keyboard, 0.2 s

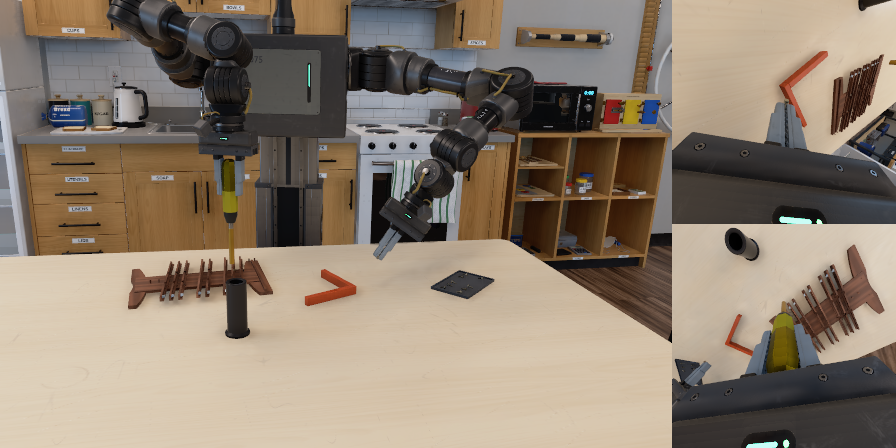R -214 249 1141, 0 100 0, -98 0 19, 29. L 109 410 1222, -56 81 -14, -82 -55 15, 2. Base. Camera 503, 1 27 96, 100 -2 0

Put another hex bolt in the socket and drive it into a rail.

R> x29 L> a43 r3 s12 k8 e8 j5 x2
